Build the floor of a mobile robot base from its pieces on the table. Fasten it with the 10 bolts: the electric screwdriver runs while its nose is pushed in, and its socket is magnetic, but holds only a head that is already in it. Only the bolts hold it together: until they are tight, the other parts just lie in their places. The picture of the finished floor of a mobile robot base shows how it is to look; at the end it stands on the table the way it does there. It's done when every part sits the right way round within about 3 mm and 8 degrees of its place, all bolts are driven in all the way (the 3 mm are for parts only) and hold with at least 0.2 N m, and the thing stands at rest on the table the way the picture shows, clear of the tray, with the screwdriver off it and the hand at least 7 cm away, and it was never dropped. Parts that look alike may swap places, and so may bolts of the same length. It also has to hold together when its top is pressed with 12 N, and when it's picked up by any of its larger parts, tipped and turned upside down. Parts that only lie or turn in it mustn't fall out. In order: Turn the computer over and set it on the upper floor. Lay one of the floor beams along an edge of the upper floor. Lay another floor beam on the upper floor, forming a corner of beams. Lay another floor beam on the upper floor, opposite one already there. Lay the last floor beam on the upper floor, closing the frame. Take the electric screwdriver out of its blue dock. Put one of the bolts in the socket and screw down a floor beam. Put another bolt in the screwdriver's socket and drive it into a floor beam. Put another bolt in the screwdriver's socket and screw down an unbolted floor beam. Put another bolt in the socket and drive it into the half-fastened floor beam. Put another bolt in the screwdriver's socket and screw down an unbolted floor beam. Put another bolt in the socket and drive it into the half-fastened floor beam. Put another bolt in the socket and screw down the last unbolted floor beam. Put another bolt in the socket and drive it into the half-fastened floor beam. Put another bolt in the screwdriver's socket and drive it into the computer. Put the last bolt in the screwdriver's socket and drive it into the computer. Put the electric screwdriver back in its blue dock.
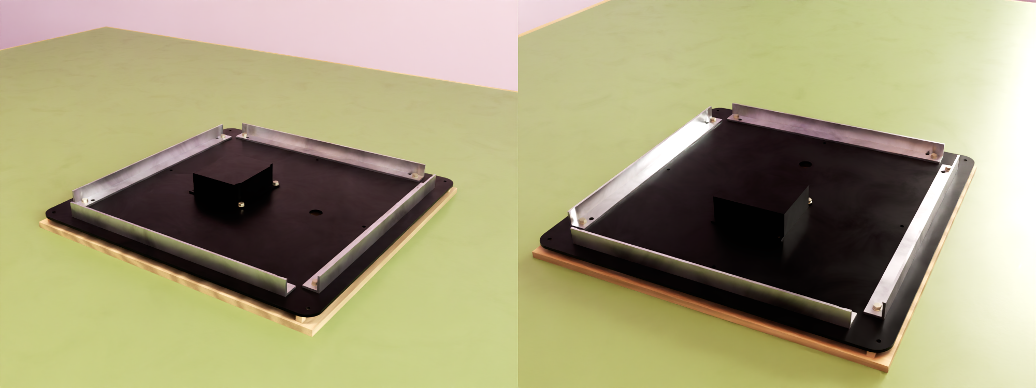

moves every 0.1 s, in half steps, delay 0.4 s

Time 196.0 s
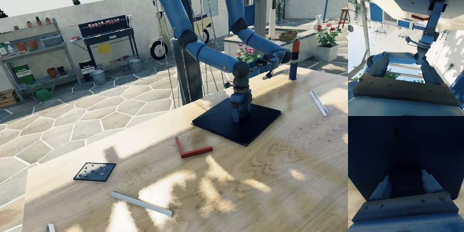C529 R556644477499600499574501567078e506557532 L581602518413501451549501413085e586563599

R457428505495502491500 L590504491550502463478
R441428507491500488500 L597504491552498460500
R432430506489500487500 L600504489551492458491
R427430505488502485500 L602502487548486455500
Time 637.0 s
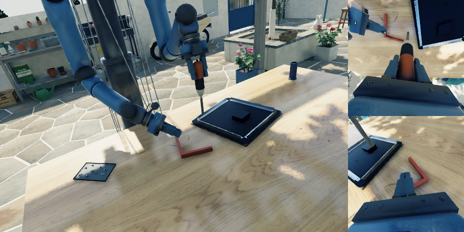C529 R484632440584552484481499402002e380571499 L506579451508596472597499523039e479567529

L468502465
L481502482
L491498493
hold
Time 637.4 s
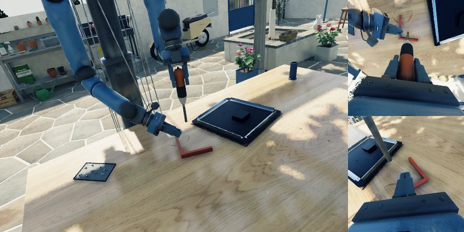C529 R484632440584552484481499402002e380571499 L489581440504596471599499511039e476566523

hold
hold
hold
hold
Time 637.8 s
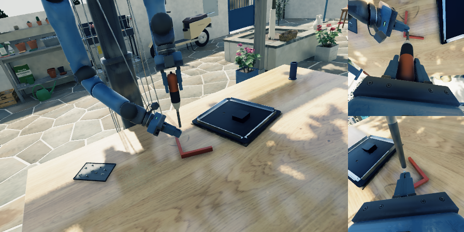C529 R484632440584552484481499402002e380571499 L485581436504596471599500511039e475565522

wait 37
L499498503
L499506504
L501512508
L501512508
L501508504
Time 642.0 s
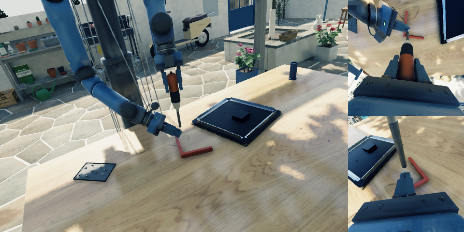C529 R484632440584552484481499402002e380571499 L485581436504596471599500511039e475565522

R500498500 L501506502
L500502500
L498500501
R498498501
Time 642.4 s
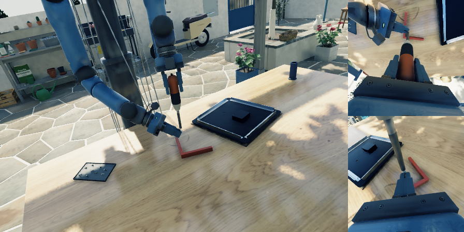C529 R484632440584552484481499402002e380571499 L486584437504596471599500511039e475566524

hold
hold
hold
hold
